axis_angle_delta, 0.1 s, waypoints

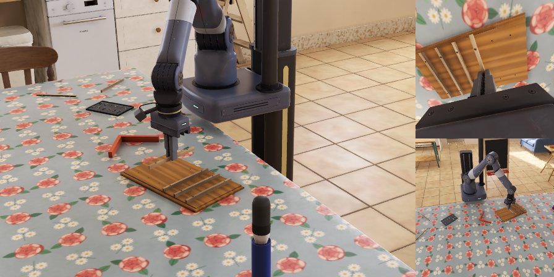R 380 366 70, 0 -1 -100, 32 -95 1, 5. Base. Camera 936 1789 773, -39 -83 -40, -90 44 -3

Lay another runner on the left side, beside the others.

position: -0.3 1.0 -2.9; rotation: 0.90 -0.44 0.00 0.4; gripper: 0.0
base: 0.0 -0.1 0.0
